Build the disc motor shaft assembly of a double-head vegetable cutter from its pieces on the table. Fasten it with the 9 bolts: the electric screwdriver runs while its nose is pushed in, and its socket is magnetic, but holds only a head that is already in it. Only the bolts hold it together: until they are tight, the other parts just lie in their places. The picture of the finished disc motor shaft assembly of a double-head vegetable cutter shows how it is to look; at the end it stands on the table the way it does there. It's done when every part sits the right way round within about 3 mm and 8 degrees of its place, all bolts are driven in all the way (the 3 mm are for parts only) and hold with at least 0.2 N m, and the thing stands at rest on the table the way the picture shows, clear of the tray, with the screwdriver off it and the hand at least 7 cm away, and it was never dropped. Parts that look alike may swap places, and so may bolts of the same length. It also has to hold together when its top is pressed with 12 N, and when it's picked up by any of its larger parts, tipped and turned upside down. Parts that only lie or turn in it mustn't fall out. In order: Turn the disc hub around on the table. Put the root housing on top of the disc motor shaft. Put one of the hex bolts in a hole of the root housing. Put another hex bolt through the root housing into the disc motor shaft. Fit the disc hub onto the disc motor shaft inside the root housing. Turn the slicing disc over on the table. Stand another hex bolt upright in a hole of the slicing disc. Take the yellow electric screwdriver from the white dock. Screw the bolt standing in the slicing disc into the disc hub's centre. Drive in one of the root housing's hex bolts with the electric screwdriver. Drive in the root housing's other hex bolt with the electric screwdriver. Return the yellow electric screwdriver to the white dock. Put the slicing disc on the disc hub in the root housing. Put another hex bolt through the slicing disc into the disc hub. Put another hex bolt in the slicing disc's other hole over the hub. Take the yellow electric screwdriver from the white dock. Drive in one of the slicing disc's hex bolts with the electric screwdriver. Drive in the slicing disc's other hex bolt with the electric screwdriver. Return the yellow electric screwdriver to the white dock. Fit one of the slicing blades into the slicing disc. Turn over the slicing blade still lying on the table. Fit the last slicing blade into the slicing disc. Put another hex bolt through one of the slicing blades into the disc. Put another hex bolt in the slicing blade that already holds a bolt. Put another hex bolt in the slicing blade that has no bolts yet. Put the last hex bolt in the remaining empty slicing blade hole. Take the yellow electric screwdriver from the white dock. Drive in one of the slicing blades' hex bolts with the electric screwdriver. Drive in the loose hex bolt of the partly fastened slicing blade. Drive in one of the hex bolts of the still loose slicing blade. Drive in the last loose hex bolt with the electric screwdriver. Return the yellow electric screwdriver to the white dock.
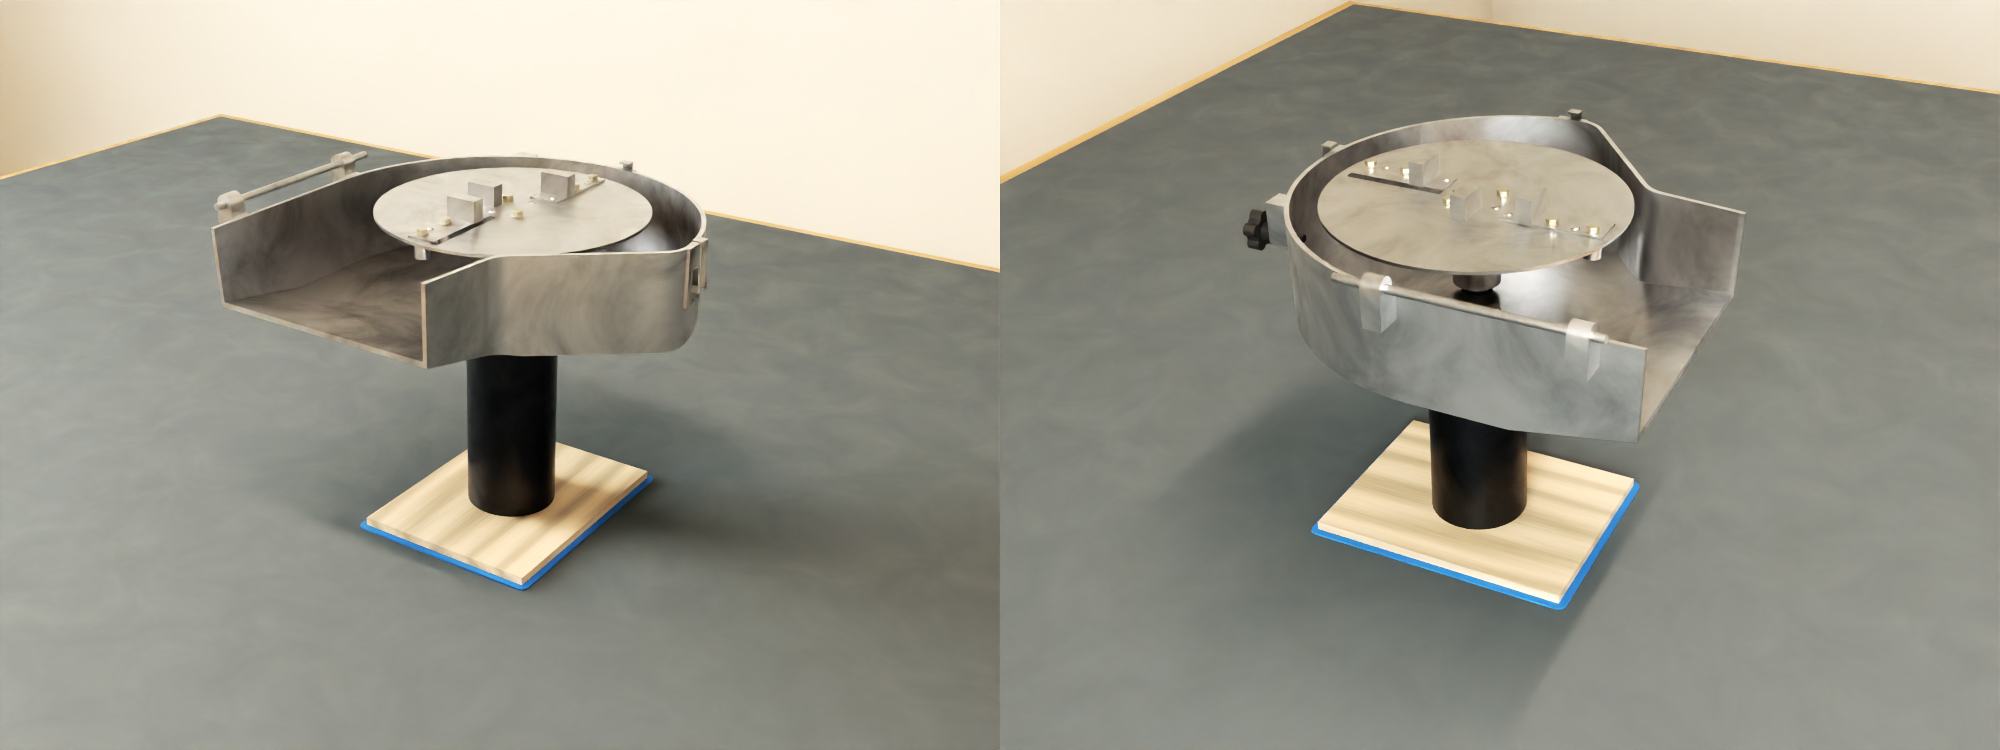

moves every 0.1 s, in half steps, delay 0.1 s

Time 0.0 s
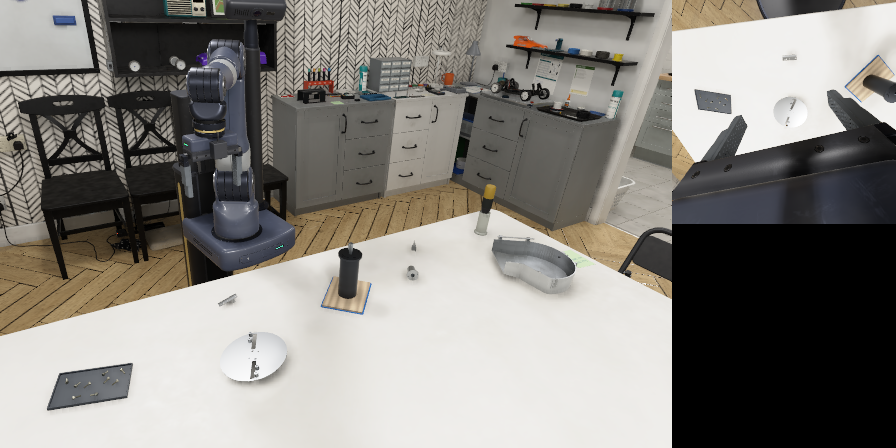C528 R431607488500600500574500568110e424546572

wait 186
R500498500
R500490500e500490500
R500478500e500476500
R500466500e500464500
R500456500e500454500
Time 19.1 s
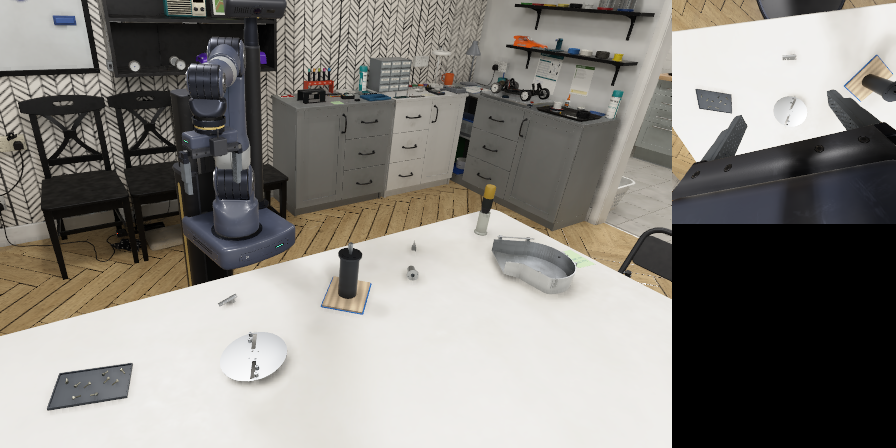C528 R432604488500600500574500568110e424544572

R498446500e500444500
R498440500e500436500
R500432500e500426500
R500432500e500416500
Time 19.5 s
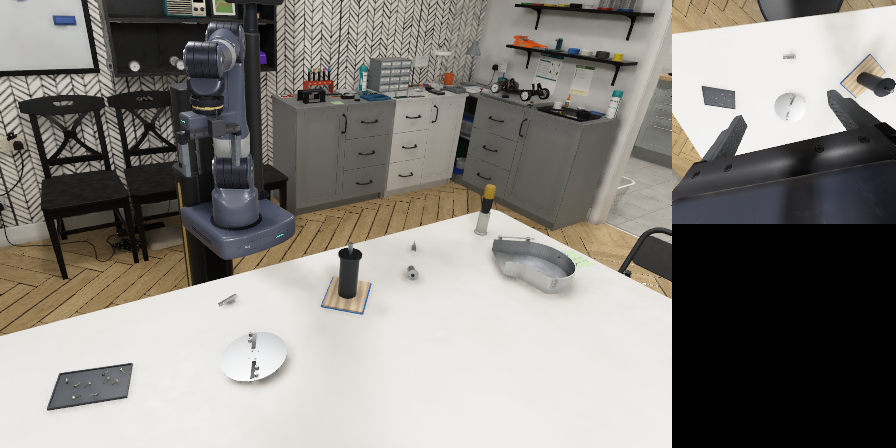C528 R431592488500600500574500568110e424534572

R500432500e500406500
R500436500e500398500
R500440500e500394500
R500448500e500394500
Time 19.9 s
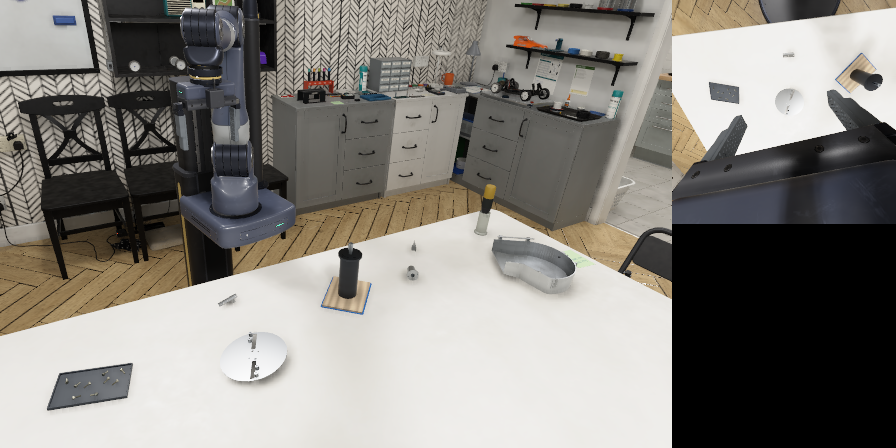C528 R432578488500600500574500568110e424524572

R500458500e500398500
R500472500e500410500
R498484500e500426500
Re500446500
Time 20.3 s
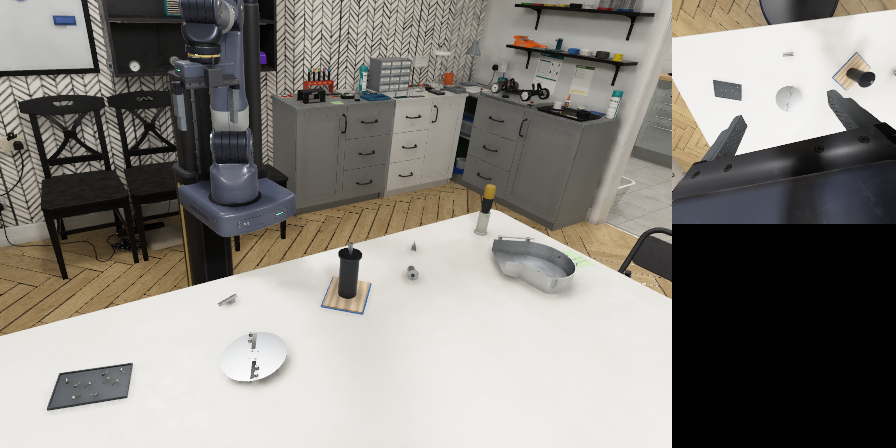C528 R432568488500600500574500568110e424514572

Re500466500
R500500500
hold
hold
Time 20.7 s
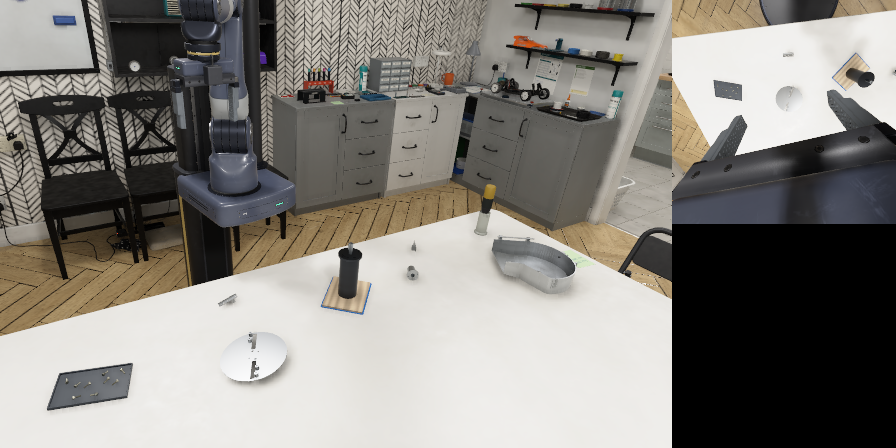C528 R431568488500600500574500568110e424507572

hold
hold
hold
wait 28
R508508500
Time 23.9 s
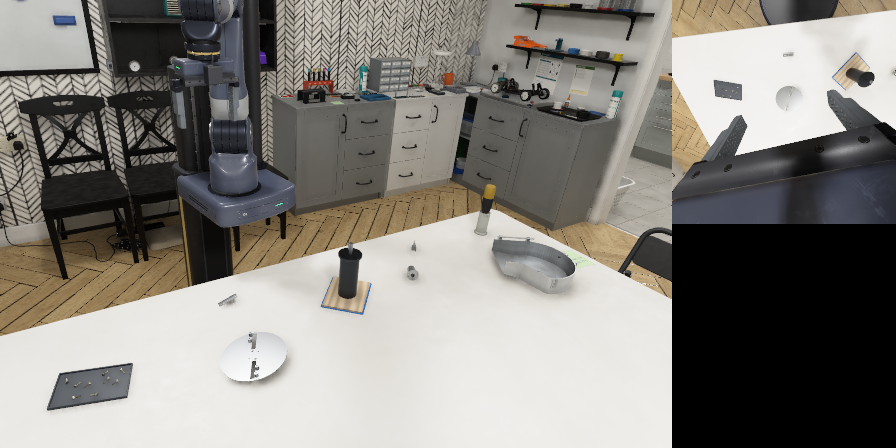C528 R431568488500600500574500568110e424508572

R523520501502504502460
R542536503507506503460
R557548506509508502460
R565556508511512504460
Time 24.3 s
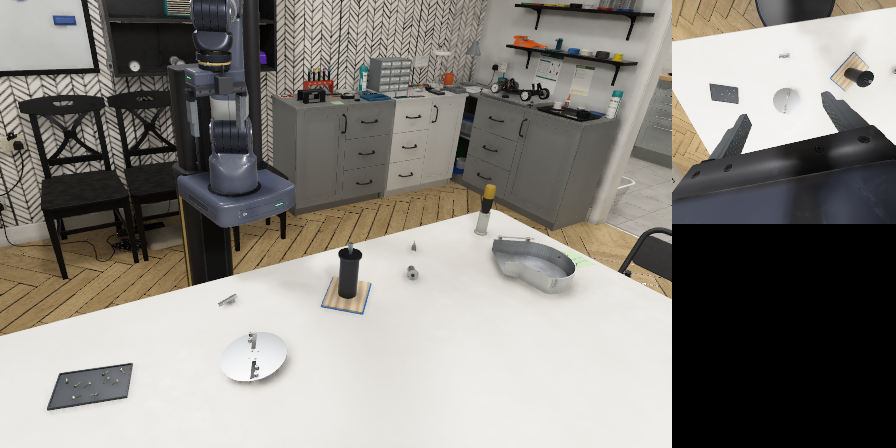C528 R438574489499600503576499565091e424508570

R568558509513516503460
R570562509515518505460
R570562511517518504460
R572562512517520504464
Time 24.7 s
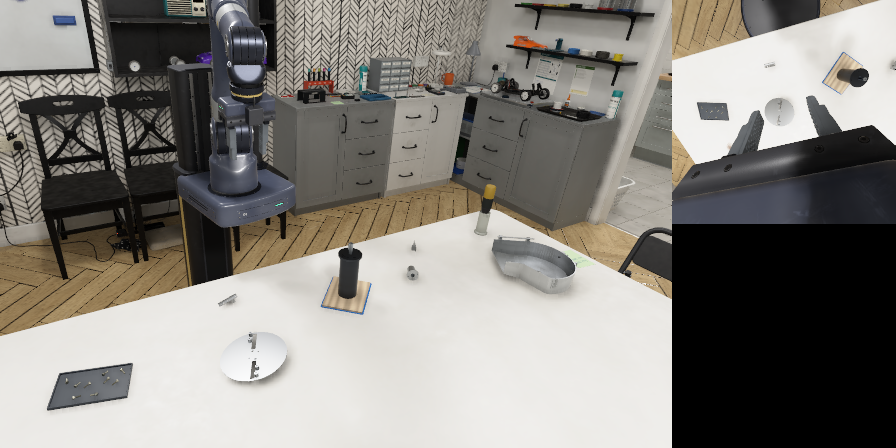C528 R453587491496599514583496555055e428509561

R574562512518522506500
R576562511520522506500
R572560510522522505500
R574562510522524505500
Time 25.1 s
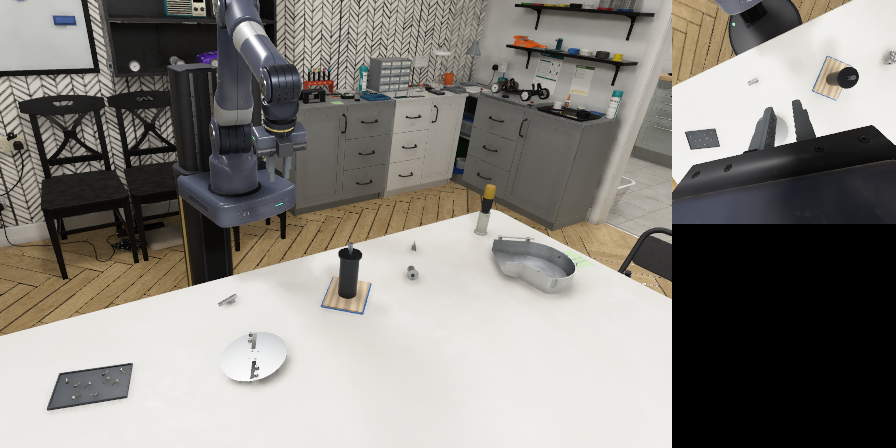C528 R470601493495596529591493540024e437513548

R574562508520524506500
R574562508520522506500
R574560508520522506500
R574558508520522506500
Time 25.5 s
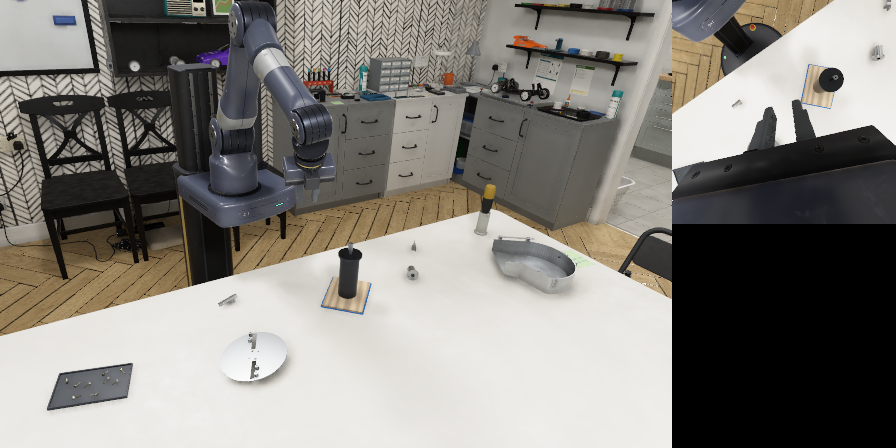C528 R487615495496589545597494522024e449521534

R574560508518520506500
R574562508517520504500
R576564508515520503500
R573560506513516503500
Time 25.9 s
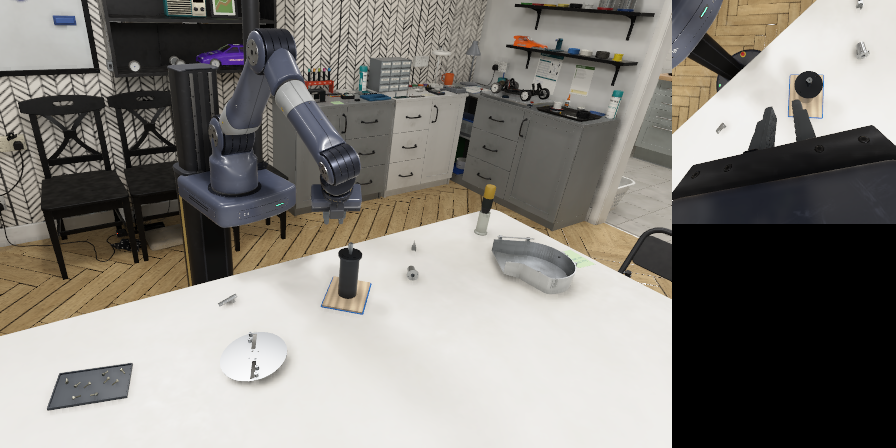C528 R503629497499582557600497506024e461534522

R567554507511514504500
R557546508509510502500
R544536504506508499500
R528524504
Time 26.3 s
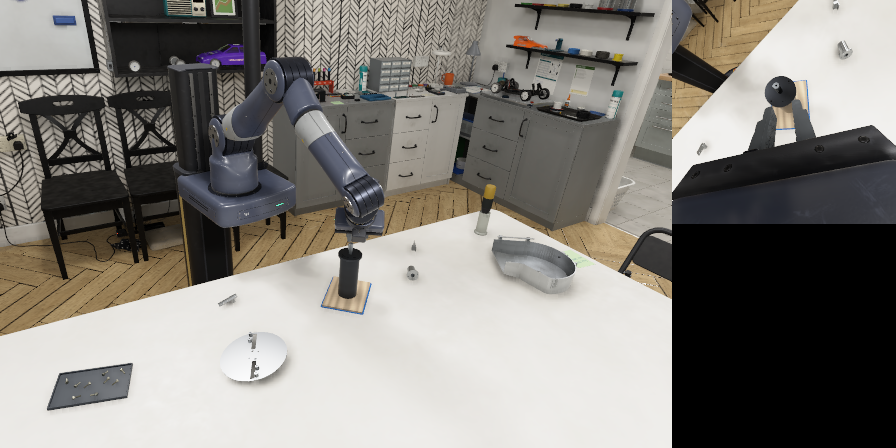C528 R518640498502577564600500497024e471548516

R509508502500502500500
R500500500500500500500
hold
hold
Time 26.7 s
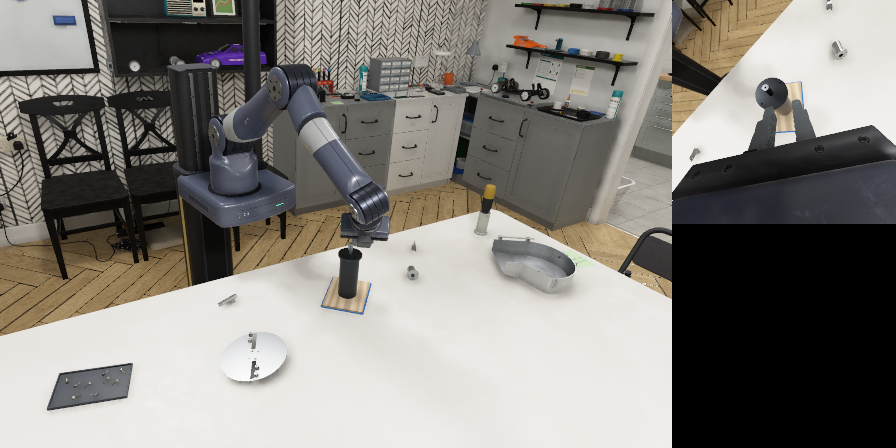C528 R520643498503577564600499495024e473551515

hold
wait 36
R504504509498500500500
R515514521496502501524
R530524534492504502500
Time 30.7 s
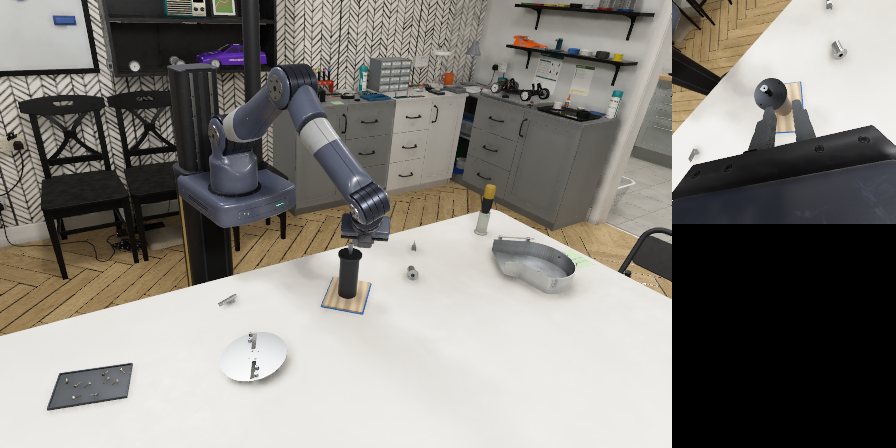C528 R521644499503577563600500495024e474551515

R545532543486504501500
R556540547480506502500
R564546547479508505500
R564548549474510504500
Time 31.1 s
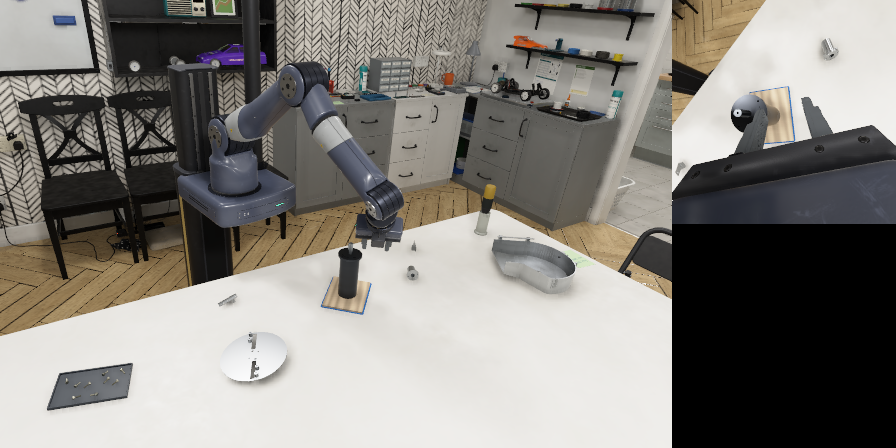C528 R532652509504584554600501491048e480551521

R559546554472510504500
R547544561470510505500
R536546568470512505500
R525546572470512505500
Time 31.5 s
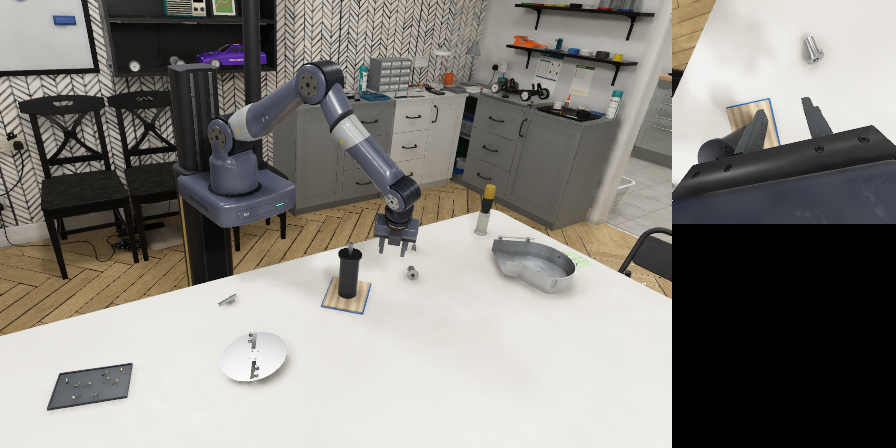C528 R544662521504594535599502483048e489551532

R517546574470510505500
R509544576472510504500
R502544573474510504500
R500544572478508503500
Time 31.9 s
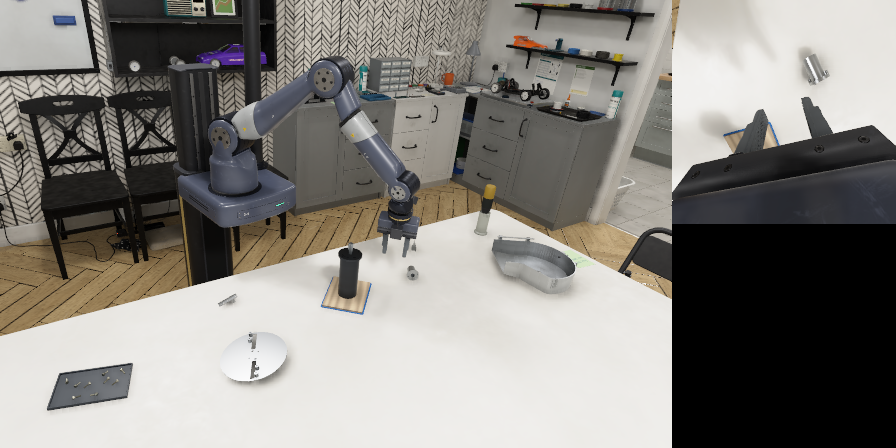C528 R548673538502599514597501475048e495550546

R500542574482506502500
R502534563486506501500
R505528548490504502500
R504516526494502501500
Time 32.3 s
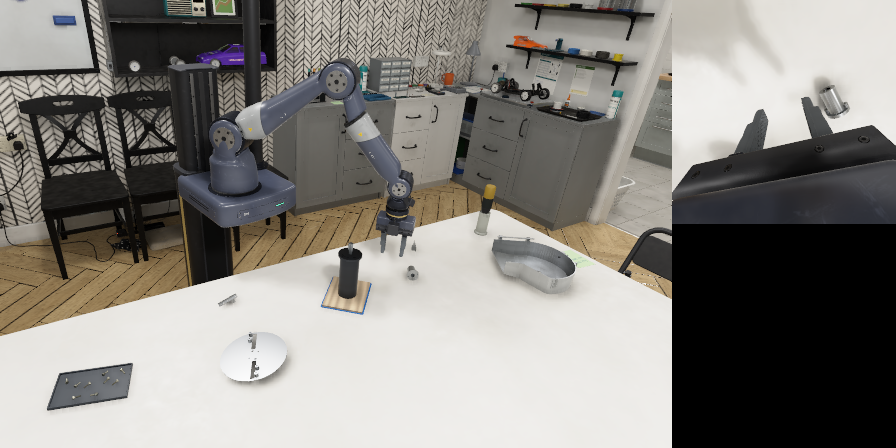C528 R549682552501600501596500470048e501553559

hold
hold
hold
hold
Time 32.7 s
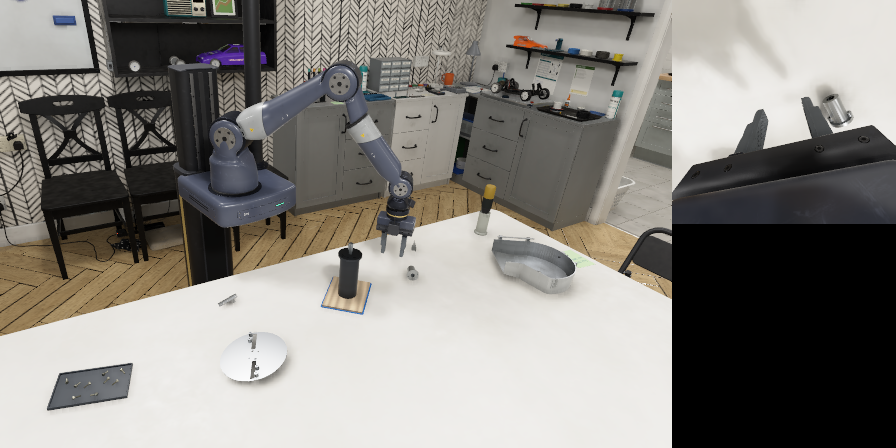C528 R550683554500600500595500470048e503555562

hold
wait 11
R506496492500496500490
R522494479500492500500
R537490465500484500500
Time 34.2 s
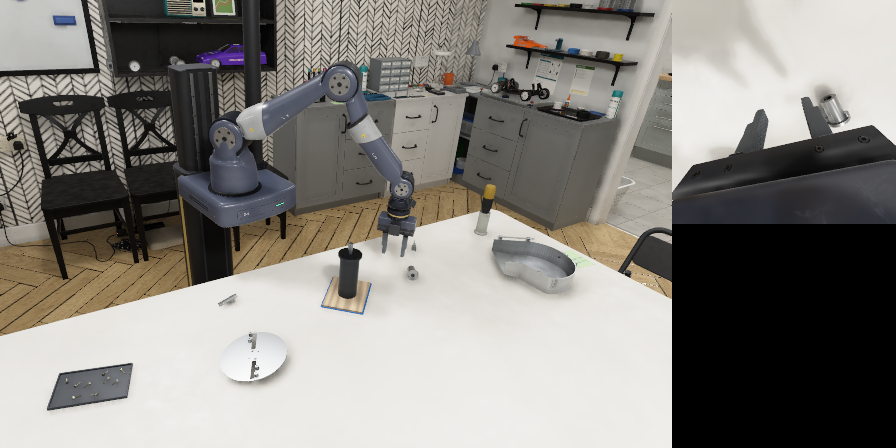C528 R551683553500600500596500472043e503555561

R549488454500474500500
R551492452502472498500
R540504460502476498500
R525518474500482500500
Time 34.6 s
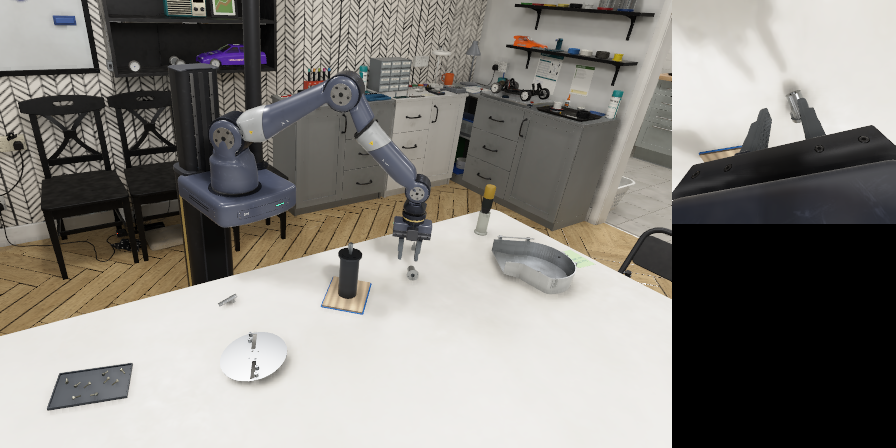C528 R562681544501600500599499489038e504560557

R513532485498488500500
R503530495500494498500
R500514500500498498500
hold
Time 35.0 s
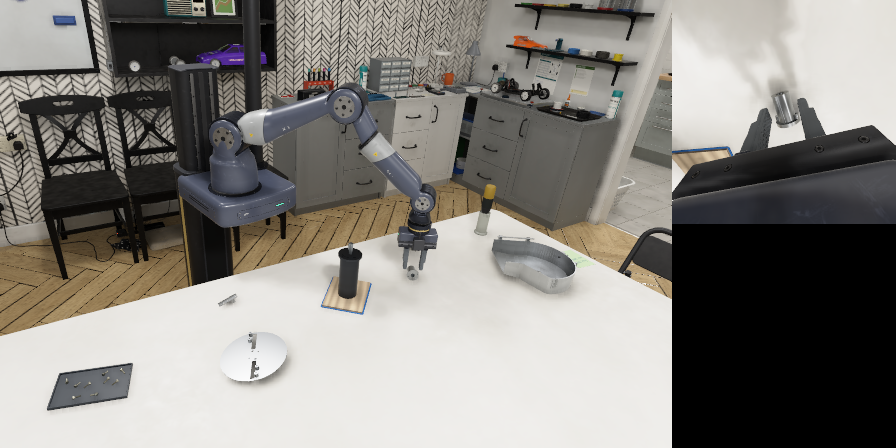C528 R564687541501600500600500497038e507568554

R498498500
hold
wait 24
R498504500
R496512501
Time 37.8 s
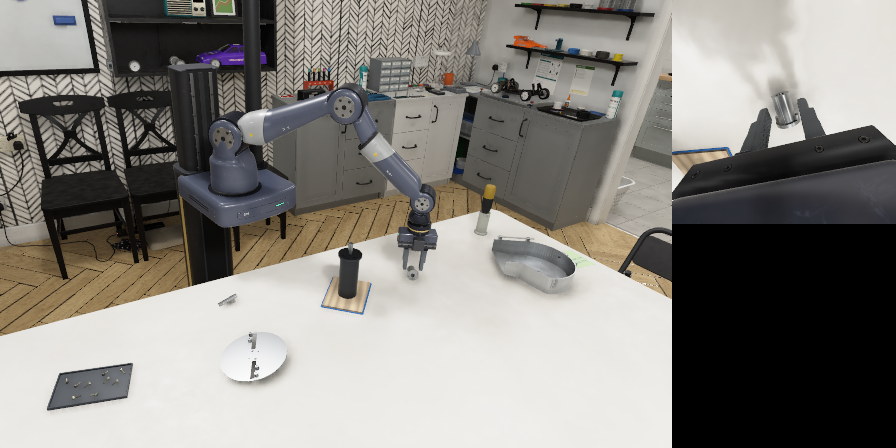C528 R564688541501600500600499497038e507568554

R496518501
R498520500
R498514500
R498506500
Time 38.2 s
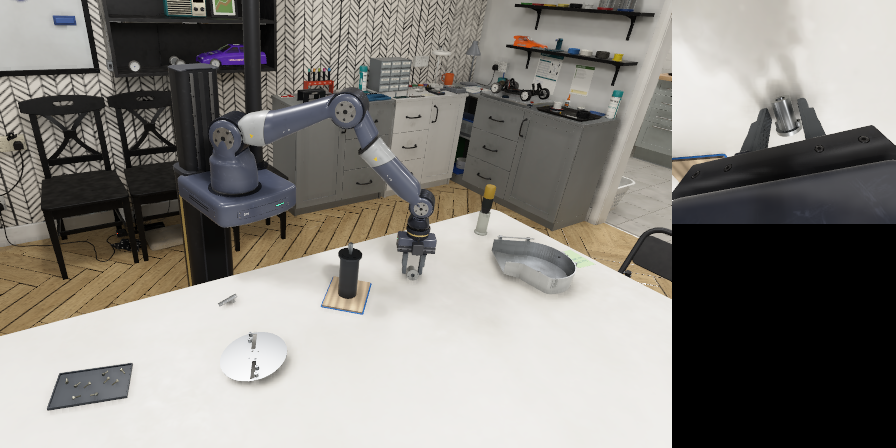C528 R564692541500600500600500497038e508571554

hold
R498498498500500500462
hold
R498498500
hold
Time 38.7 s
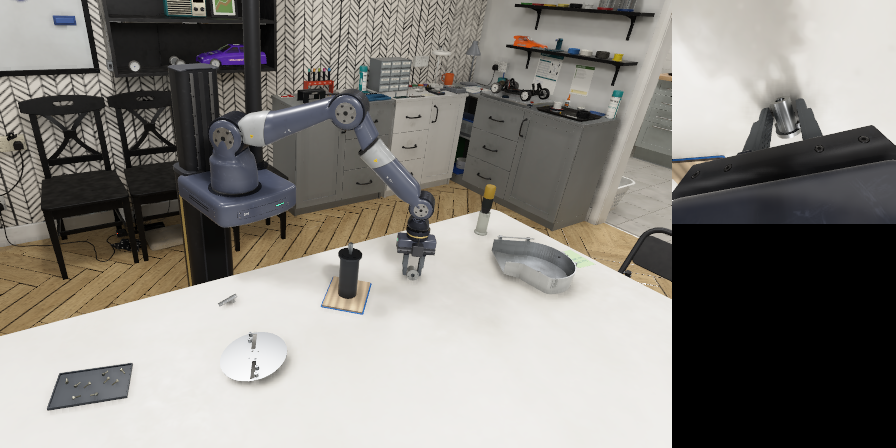C528 R564692541500600500600500497029e508572554

hold
hold
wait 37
R496486501502492500500
R494470501502478500500
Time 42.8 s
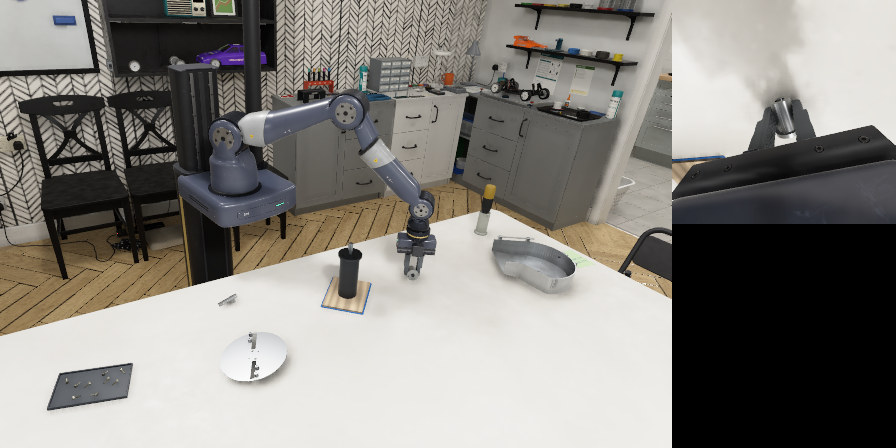C528 R564692541500600500600500497024e508572554

R491462498500460498500
R485466495500440500500
R480474494500430500500
R478482493500428500500
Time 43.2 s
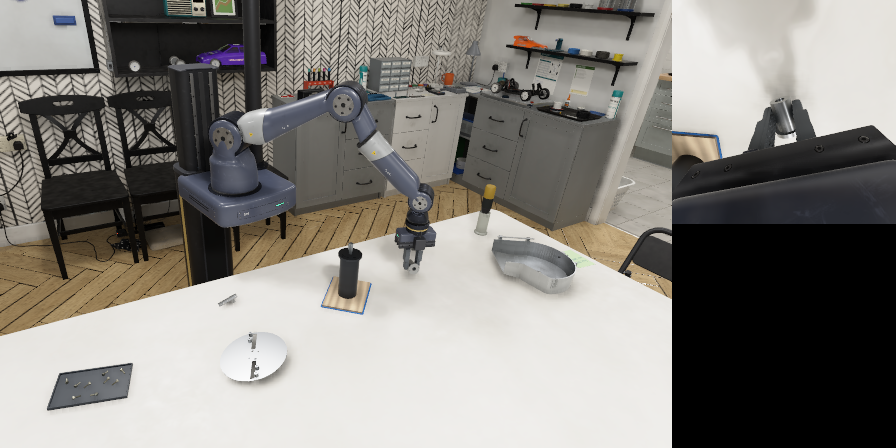C528 R563686541501600501596499527024e506566554

R478490493500428500500
R478494493500428500500
R478496493500428498500
R478496495500428498500
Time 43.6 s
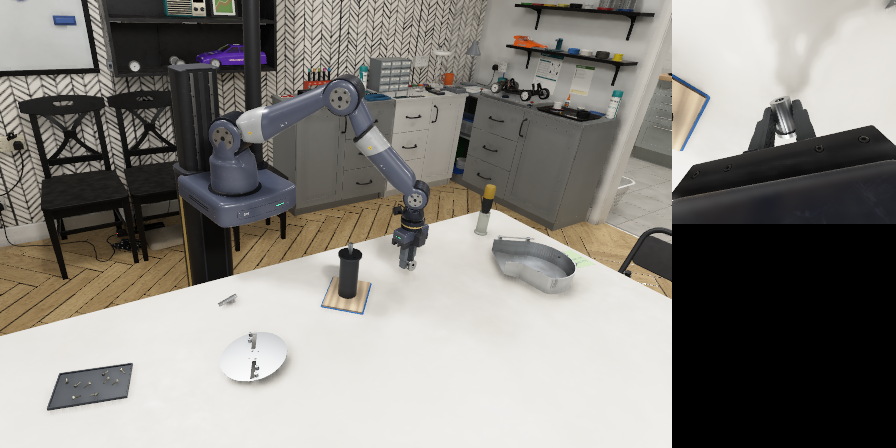C528 R558684539500600501569499573024e504562553

R478498495500426500500
R480498494500428500500
R478500493500428500500
R478500493500428498500
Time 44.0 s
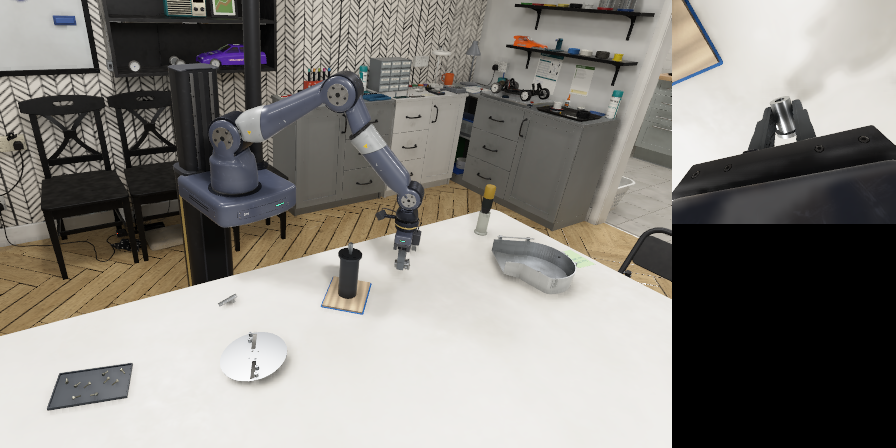C528 R554684538500600501520499598024e503560552

R478502493500428498500
R478504493500428500500
R480510492500426500500
R480516494500428500500
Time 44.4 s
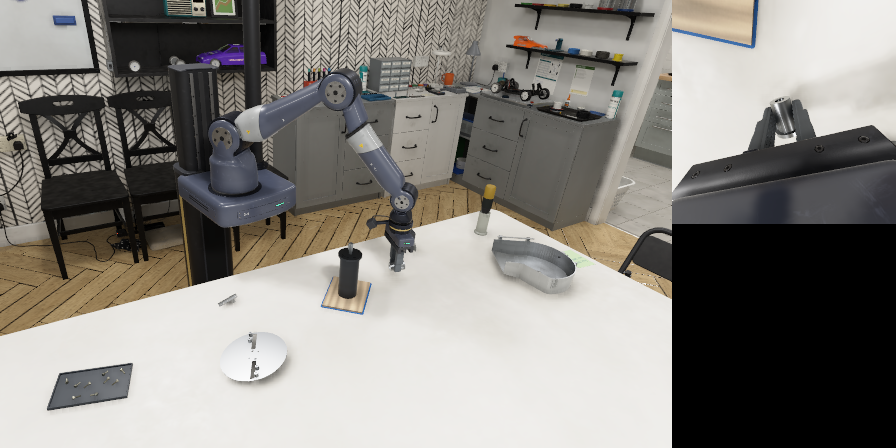C528 R550685536500600501466499594024e502558550

R485524497500440498500
R491528498500456498500
R496522499500476500500
hold
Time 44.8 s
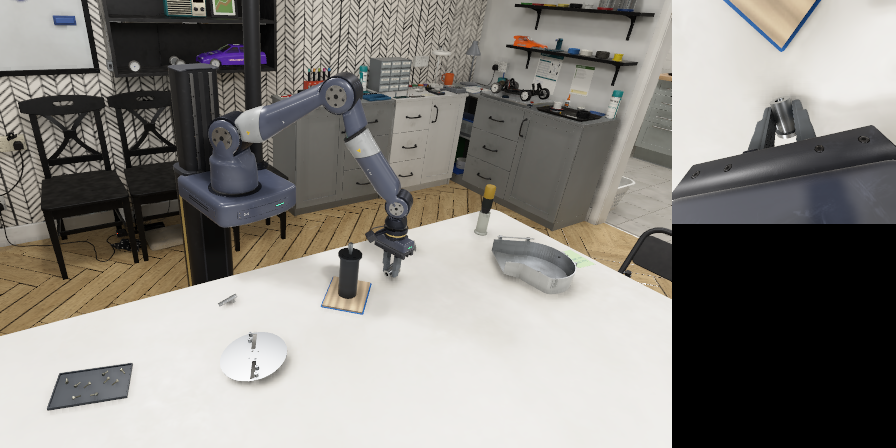C528 R547690535500600501428500570024e503561549

hold
hold
hold
R498498498500498500500
hold
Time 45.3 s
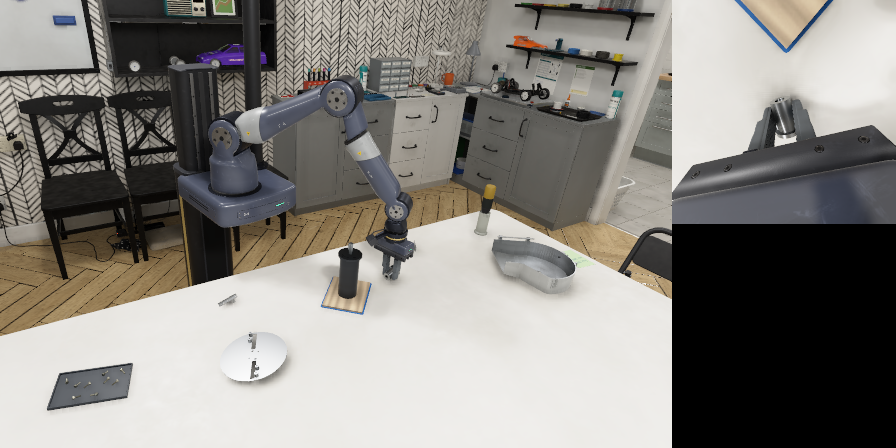C528 R547692535500600501426500567024e503562549

hold
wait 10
R496498501
hold
R496500501
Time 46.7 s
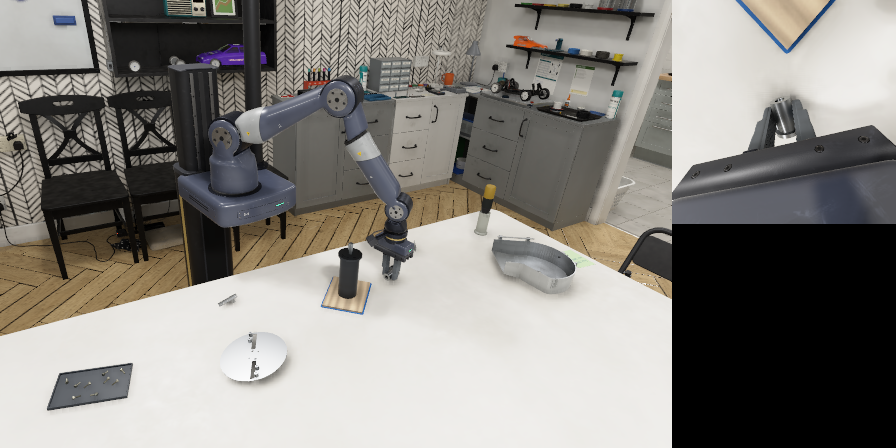C528 R547692535500600500425499566024e503562549

hold
hold
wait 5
R498498500500500498514
hold
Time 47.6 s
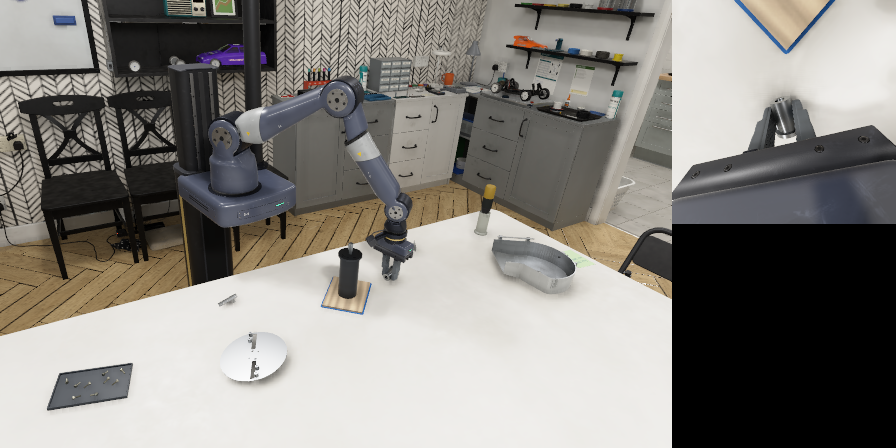C528 R547692535500600500425499566024e503562549

hold
hold
hold
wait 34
R498494498
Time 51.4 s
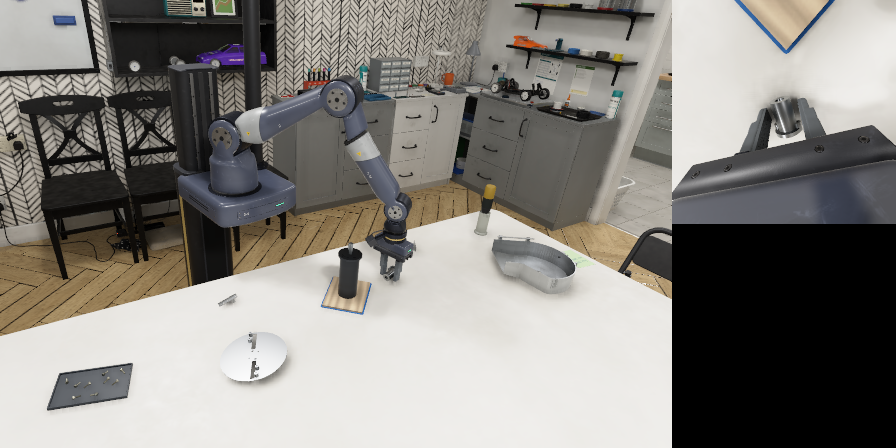C528 R547692535500600500425500566038e503562549

R496478499
R496460499
R499442496
R506436488
